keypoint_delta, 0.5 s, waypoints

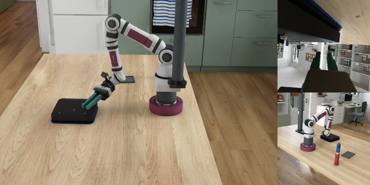R -237 816 1669, -59 31 -75, 78 -1 -62, 16. Camera 893, 0 41 91, 100 -1 0

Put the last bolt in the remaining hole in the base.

R553438663555610550536597547
